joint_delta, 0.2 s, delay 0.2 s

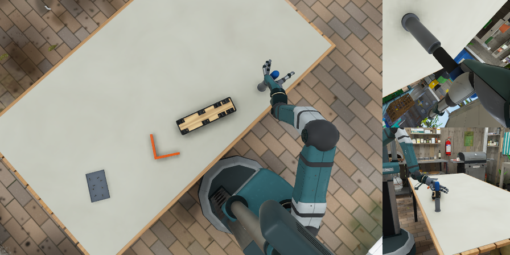R joints -46 54 110 -56 -100, 537 440 183, 97 15 -16, -20 93 -32, 96, tips 15 -12 123, 21 106 124, 4 106 125. Torso joints 710. Base. Camera -56 440 1386, 8 8 -99, 72 -70 1

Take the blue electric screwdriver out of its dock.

R501501500499500492t504511503i500476500m500490499 B500500500
